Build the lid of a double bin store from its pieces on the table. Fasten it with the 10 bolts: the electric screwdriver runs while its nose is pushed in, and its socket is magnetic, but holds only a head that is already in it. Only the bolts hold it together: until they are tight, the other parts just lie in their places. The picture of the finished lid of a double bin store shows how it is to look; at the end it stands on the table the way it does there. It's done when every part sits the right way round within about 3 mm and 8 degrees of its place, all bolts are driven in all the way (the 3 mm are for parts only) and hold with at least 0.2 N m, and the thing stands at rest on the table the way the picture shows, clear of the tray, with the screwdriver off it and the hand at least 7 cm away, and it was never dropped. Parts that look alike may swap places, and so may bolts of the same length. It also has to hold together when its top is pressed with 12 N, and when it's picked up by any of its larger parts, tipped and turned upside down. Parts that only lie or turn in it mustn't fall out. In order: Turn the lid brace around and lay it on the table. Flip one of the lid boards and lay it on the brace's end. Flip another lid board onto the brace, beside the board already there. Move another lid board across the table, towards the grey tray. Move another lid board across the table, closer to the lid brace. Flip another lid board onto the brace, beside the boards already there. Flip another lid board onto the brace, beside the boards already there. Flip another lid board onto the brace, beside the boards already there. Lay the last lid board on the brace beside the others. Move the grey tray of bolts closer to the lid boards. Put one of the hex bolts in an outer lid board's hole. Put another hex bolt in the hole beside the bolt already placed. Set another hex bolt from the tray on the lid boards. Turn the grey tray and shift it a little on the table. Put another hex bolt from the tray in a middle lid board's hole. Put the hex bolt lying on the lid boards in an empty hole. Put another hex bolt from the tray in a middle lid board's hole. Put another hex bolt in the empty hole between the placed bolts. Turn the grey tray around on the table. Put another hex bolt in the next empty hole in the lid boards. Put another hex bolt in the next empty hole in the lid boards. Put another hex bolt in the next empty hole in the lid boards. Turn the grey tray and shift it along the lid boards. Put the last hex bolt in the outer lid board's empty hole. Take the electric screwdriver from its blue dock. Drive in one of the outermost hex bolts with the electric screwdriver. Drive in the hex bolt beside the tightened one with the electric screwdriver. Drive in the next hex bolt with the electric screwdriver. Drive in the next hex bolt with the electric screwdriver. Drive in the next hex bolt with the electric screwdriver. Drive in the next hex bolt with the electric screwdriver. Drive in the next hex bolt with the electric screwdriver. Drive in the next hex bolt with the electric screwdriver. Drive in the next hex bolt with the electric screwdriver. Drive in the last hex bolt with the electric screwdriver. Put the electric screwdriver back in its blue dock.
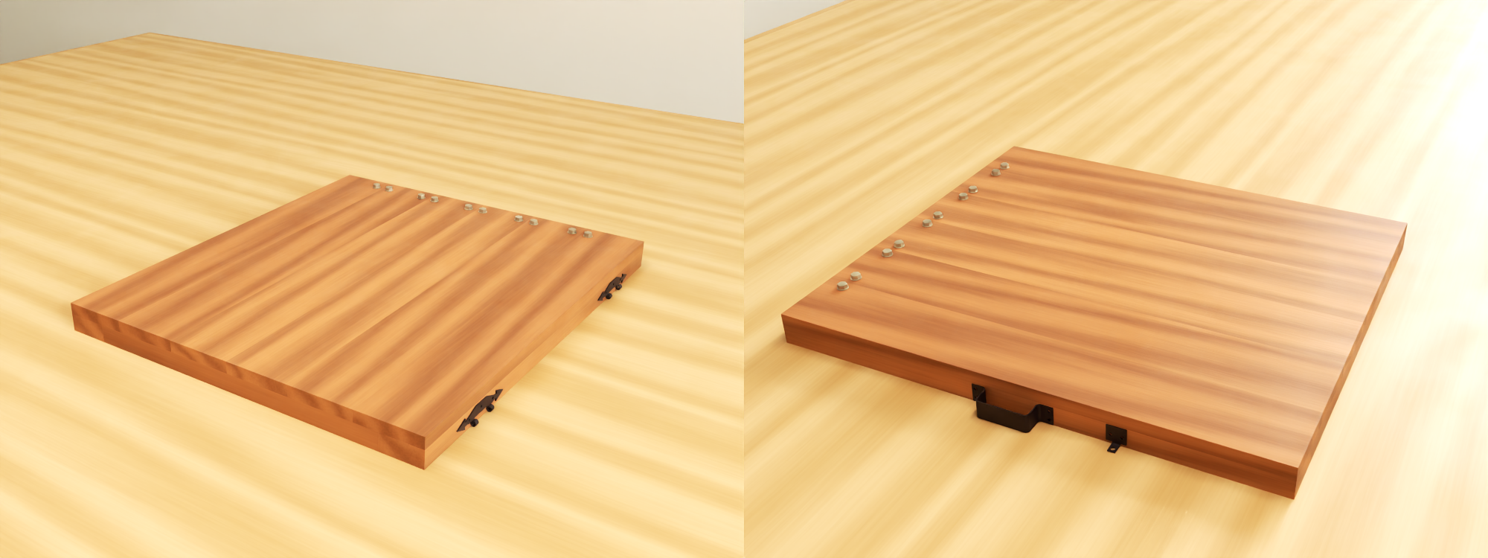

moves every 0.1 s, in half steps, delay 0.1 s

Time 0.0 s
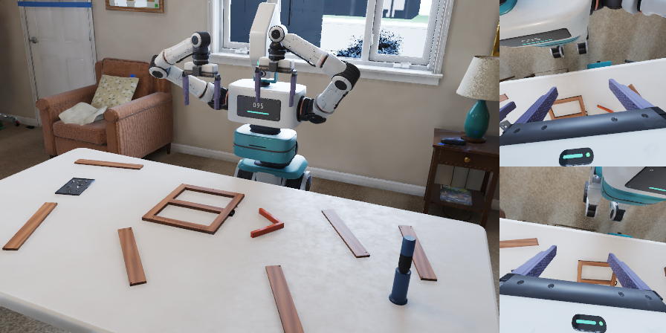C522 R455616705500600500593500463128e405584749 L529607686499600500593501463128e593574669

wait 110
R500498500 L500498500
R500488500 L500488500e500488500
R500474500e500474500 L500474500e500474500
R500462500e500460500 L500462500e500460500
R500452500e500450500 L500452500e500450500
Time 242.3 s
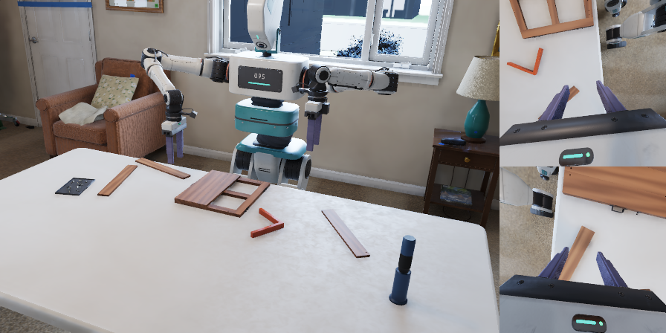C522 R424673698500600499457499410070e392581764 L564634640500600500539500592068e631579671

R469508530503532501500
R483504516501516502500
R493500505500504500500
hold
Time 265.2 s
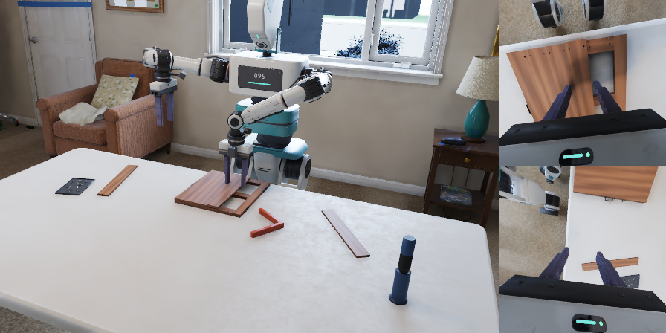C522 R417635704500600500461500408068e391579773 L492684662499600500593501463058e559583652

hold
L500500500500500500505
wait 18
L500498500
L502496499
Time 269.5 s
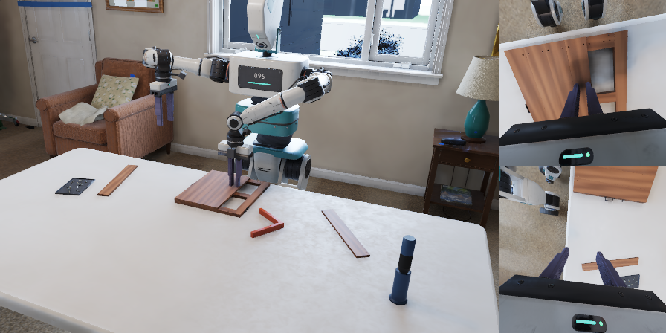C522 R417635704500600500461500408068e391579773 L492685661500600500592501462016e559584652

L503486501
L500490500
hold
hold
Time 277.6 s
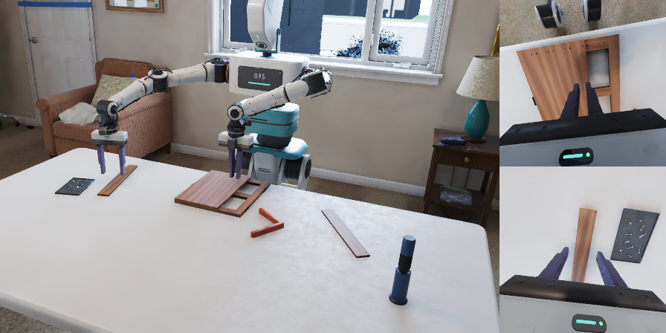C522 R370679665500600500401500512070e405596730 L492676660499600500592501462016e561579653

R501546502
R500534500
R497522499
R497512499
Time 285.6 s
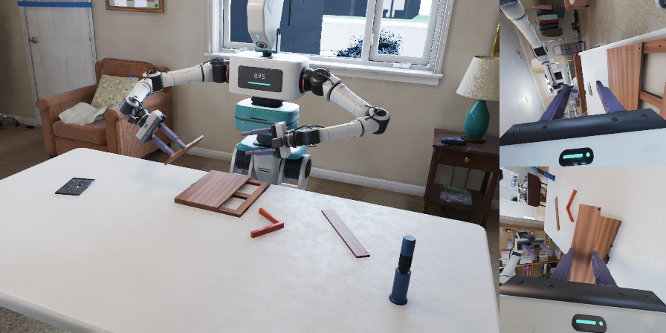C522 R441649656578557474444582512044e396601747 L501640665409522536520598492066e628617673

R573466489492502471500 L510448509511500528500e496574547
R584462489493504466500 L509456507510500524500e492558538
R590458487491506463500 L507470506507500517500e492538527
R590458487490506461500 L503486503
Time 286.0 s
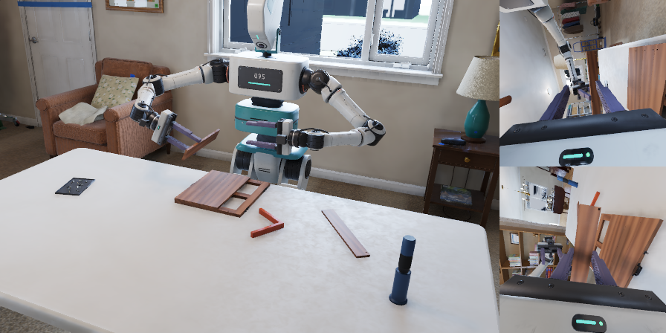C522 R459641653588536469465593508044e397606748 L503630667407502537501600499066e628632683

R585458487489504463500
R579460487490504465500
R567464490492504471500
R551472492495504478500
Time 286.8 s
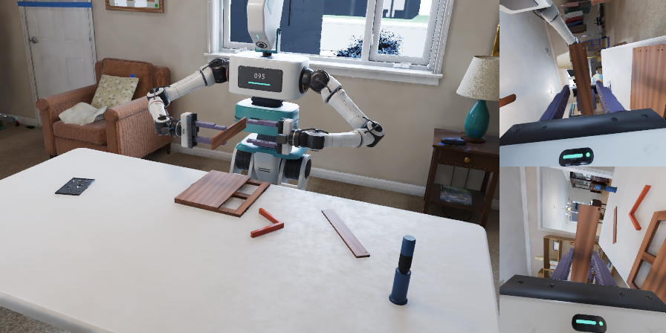C522 R483629649593500463500600500044e402620746 L503629667407500537500600500066e628634684

hold
hold
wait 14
L496500502
L487500505
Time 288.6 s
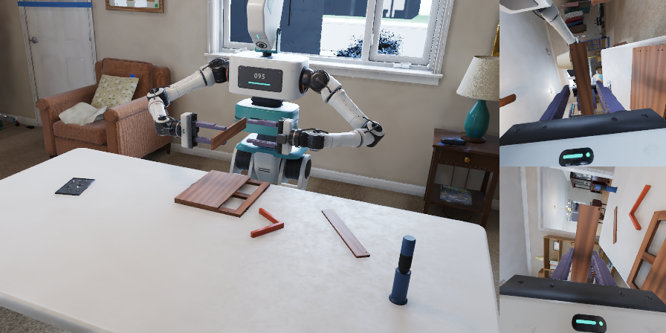C522 R483629649593500463500600500044e402620747 L503629667407500537500600500066e628634684

L478502509e478524500
L465502514
L459502517499500503500e462536503
L463500515e463536504
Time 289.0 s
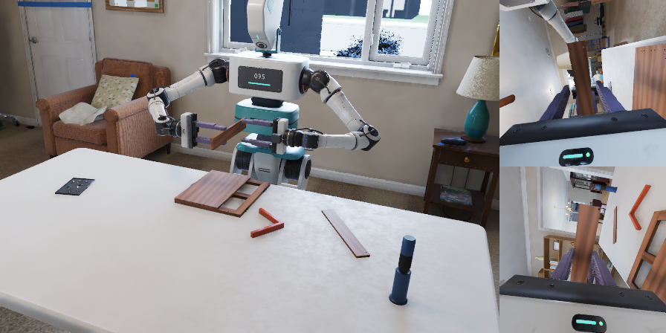C522 R483629649593500463500600500044e402620747 L497629669407499537499600500066e624638684

L472500511500500500500
L481498508
L490498502
hold
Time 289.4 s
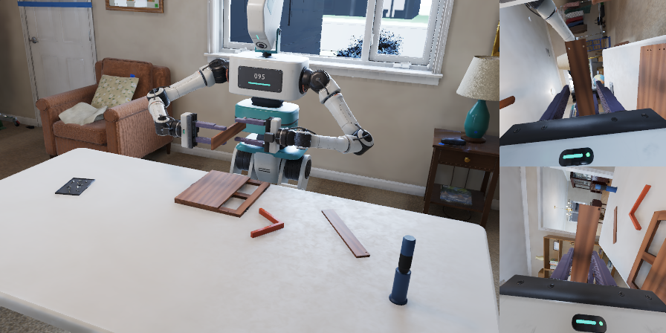C522 R483629649593500463500600500044e402620747 L491629671407499537499600500066e618643684

hold
L500500500500500500465
hold
hold
hold
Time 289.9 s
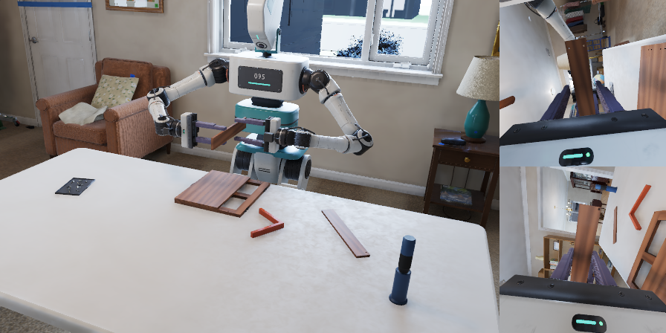C522 R483629649593500463500600500044e402620747 L491629671407499537499600500045e618643684

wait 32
R500500500500500500524
hold
hold
hold
hold
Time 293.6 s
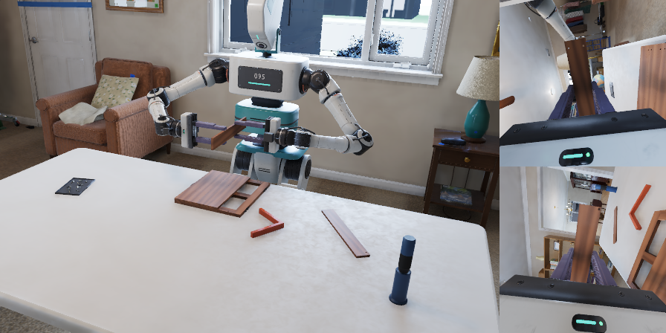C522 R483629649593500463500600500054e402620747 L491629671407499537499600500044e618643684

hold
hold
hold
R496500502
R487498505
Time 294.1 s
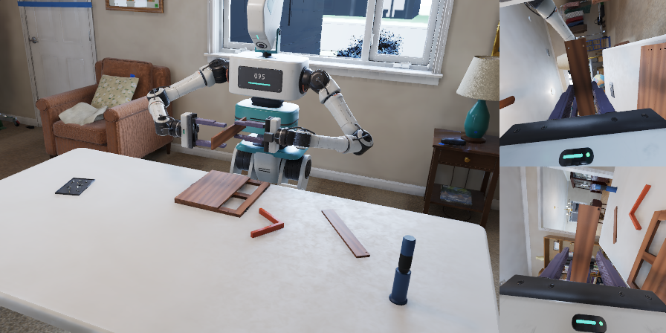C522 R483629649593500463500600500068e402620747 L491629671407499537499600500044e618643684

R470498512
R450498520499498503500 L500502500499500498500
R440500527497494508500 L502508499498500494500
R443502536492486518500 L502522495493500483500
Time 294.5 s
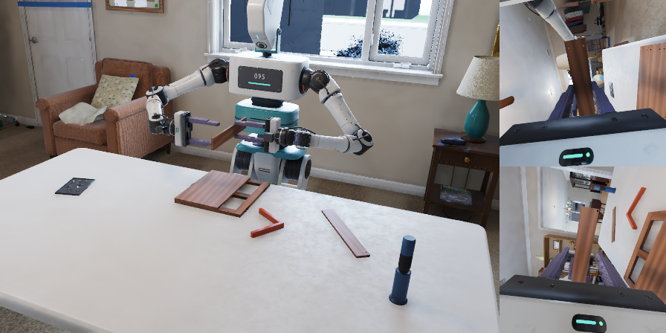C522 R473629654594502465498600499068e399618751 L491630671407501537501600499044e618642683

R451506544490478528500 L504538490487500469500
R453508549485472537500 L509550485483500457500
R451512555481466544500 L511560485480500450500
R452512556481462549500 L514568481477500444500
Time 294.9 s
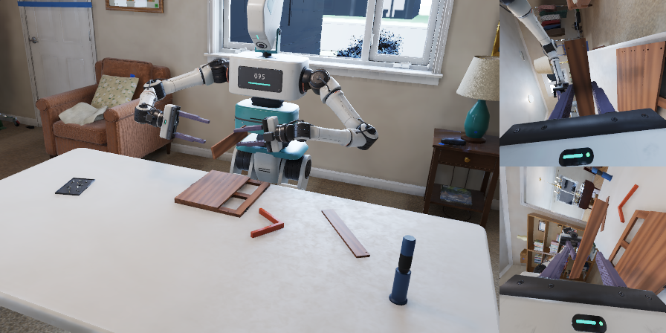C522 R463630663596520479477596487068e397612752 L493639669411528536526596489044e620635677

R451510555481462549500e492448490 L515570479476500443500
R450510553482466546500 L515564479477500444500
R450508553481466544500 L515558479478500446500
R451506550483466542500 L517558478477500444500
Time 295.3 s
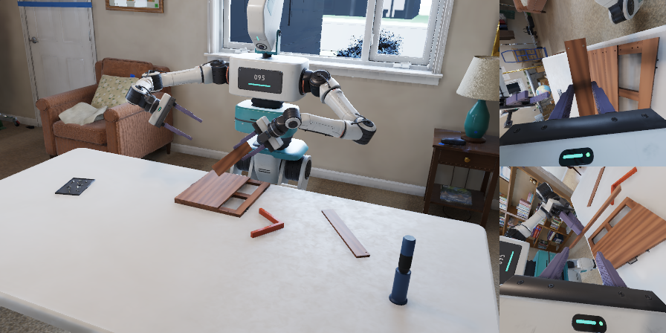C522 R451633677583556500449577461068e394600751 L496655664435572526566570473044e611624663

R449508549483466544500 L520560479477500444500
R443510551482464546500 L520560479475500445500
R440510555480464547500 L521558478476500447500
R440508553480464547500 L522556480479500448500
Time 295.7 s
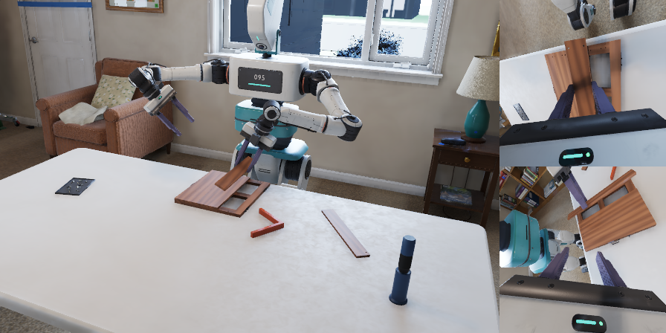C522 R438635688557581509440549437068e393593756 L500669659472595511588531464044e593619655

R439504551482464546500e493470535 L519552483481500454500
R442502548484466545500 L514548488486500467500
R445500544483468544500 L508540493492500480500
R449498540484470541500 L503528497
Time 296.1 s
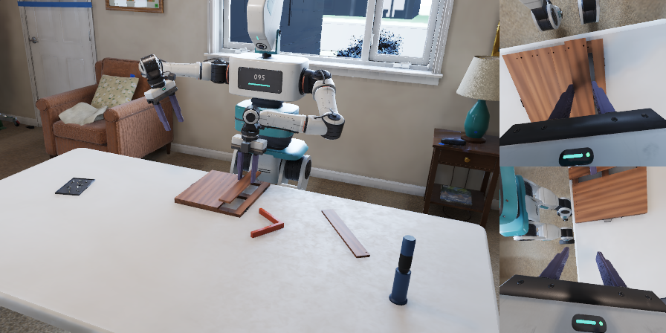C522 R425635699523597507447519417068e391588765 L504679656498600501593502462044e580618654

R455498538485472537500 L500518500
R466498527490478528500
R476500516494486518500
R488500507497494508500 L500500500
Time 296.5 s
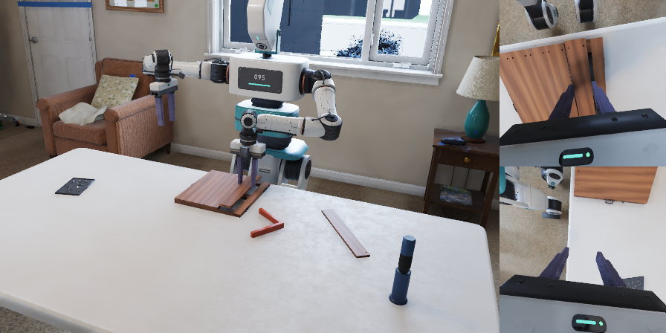C522 R417635705501600500460500408068e391587772 L504682656499600501593501462044e579619654

hold
hold
hold
hold
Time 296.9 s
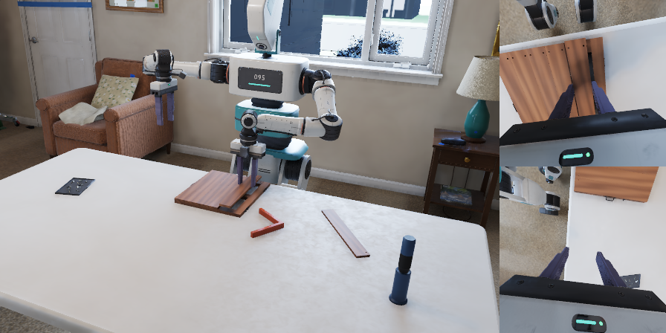C522 R417635705500600499460500408068e391588773 L504682656499600501593502462044e580619654

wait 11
L498500501
L498504501
L498508501
L499510503497502499500
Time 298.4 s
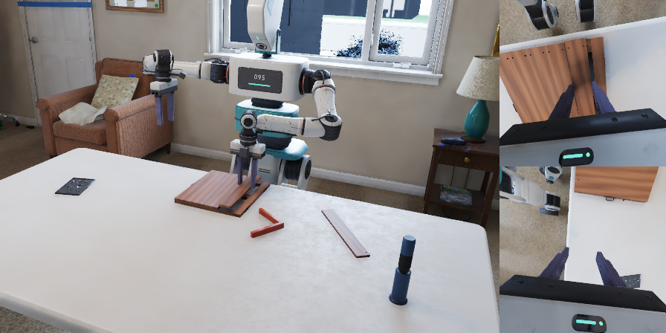C522 R417635705500600499460500408068e391588773 L504682656499600501593502462044e579619654

L497512503
L496510502500500500500
hold
L500500500
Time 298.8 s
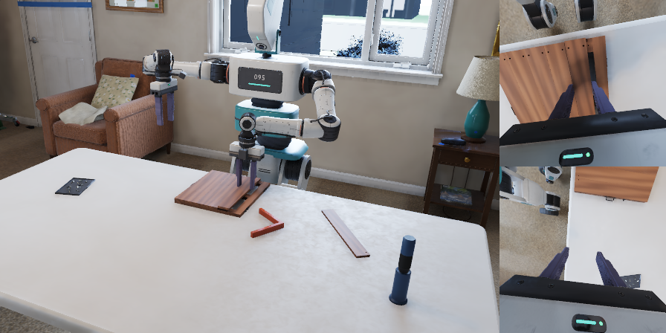C522 R417635705500600500460500408068e391588773 L503685657499600500592501462044e578620655

L499500503
hold
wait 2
L499498498500500500515
L499498498500500500509
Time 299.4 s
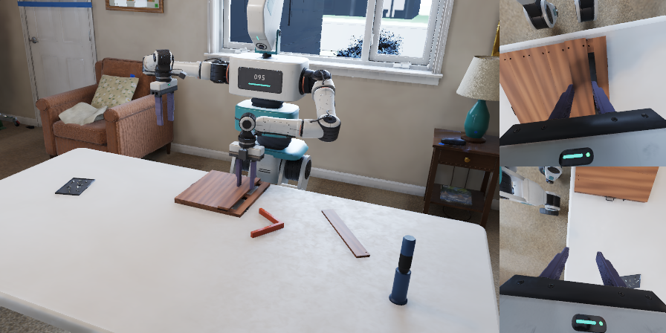C522 R417635705500600499460500408068e391588773 L503685657499600500592501462044e578620655

L500500500
hold
hold
hold
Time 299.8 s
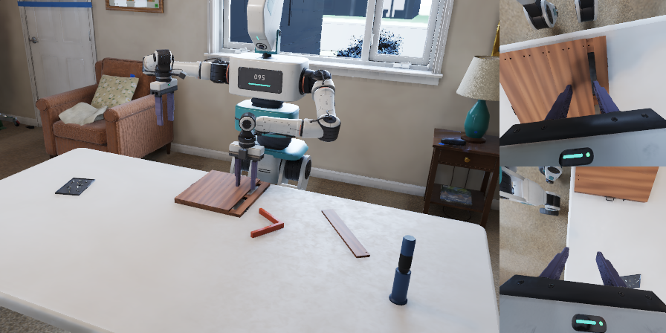C522 R417635705500600499460500408068e391588773 L503684657499600500592501462053e578620655

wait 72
L500498500
L500486500
L501474497500500500517
L510466492500498500500
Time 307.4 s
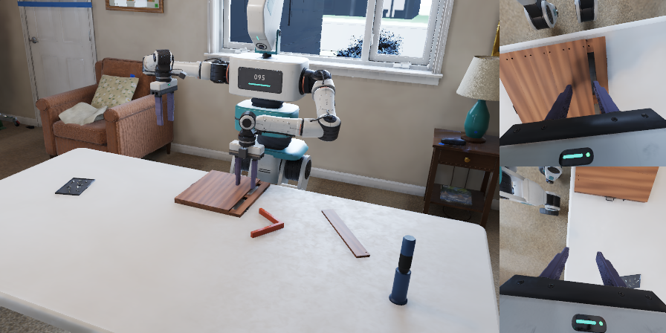C522 R417635705500600500460500408068e391588773 L503682657499600500592501462053e578619654

L521464483500494500500
L540474466500490500500
L558488452500488500500
L570496443500486500500
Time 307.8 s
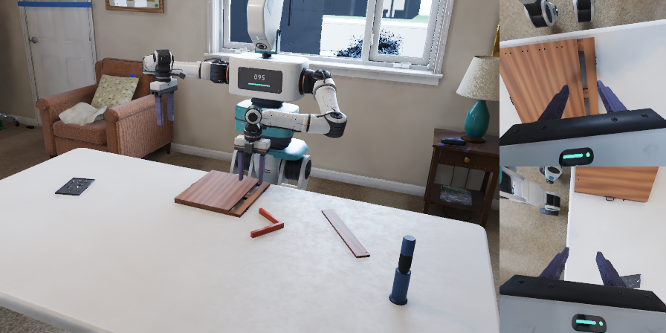C522 R417635705500600499460500408068e391588773 L511676650499600500595501468070e587615653

L577498440500484500500
L582500441501482497500
L582500441499482498500
L578498442500484500500
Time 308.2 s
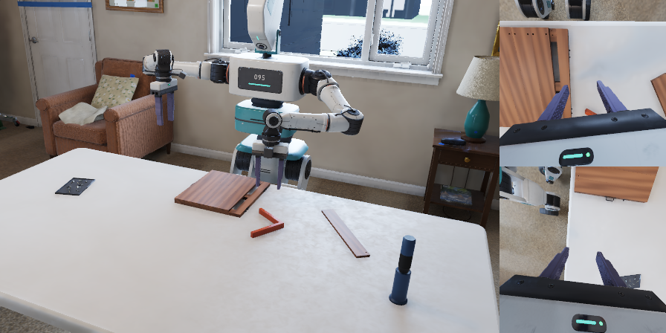C522 R417635705500600499460500408068e391588773 L527676638499600500598501479070e598613655

L575496445500484500500
L575498445499484498500
L577498445499484498500
L580498441500484500500
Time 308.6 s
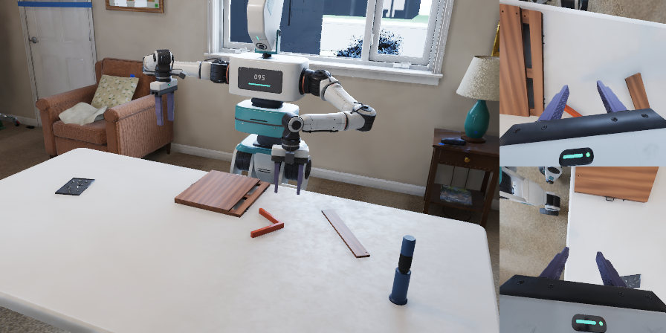C522 R417635705500600499460500408068e391588773 L544675626499600500600501491070e610610658

L583498440500484500500
L583496438499484498500
L582496436499482498500
L581498439500482500500
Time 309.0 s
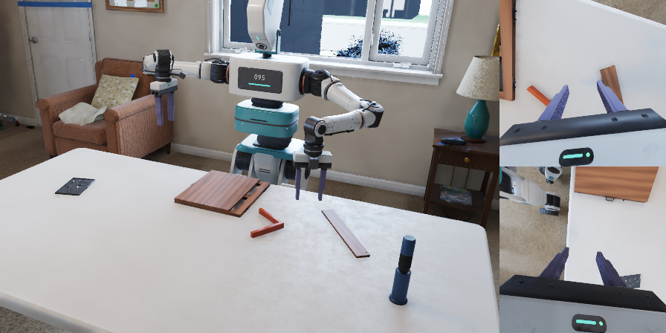C522 R417635705500600499460500408068e391588773 L562674612499600500600501504070e618608662

L577500445498484501500
L574500448497486499500
L568500450499486498500
L551500460499488498500
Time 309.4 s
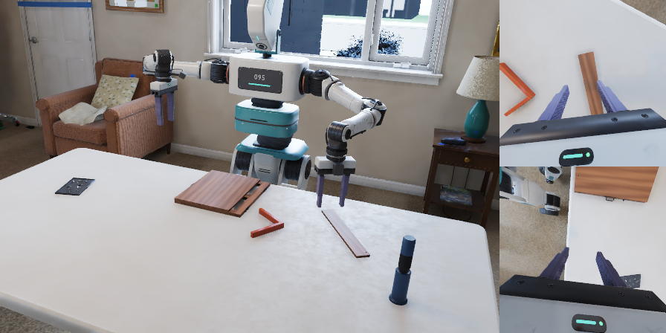C522 R417635705500600499460500408068e391588773 L579674600499600500599501516070e621606663

L532500474
L516500487497498499500
hold
hold
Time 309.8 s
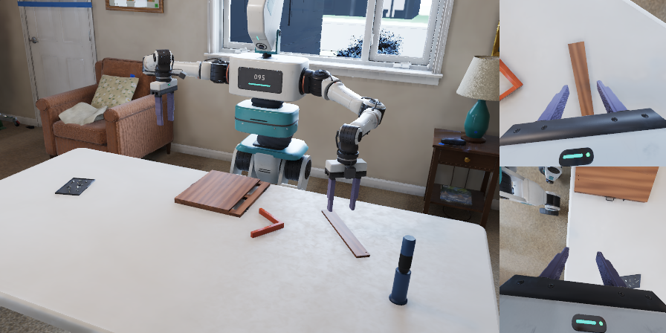C522 R417635705500600499460500408068e391588773 L586674595499600499598501521070e620606662

hold
hold
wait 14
L500508500
L500518500
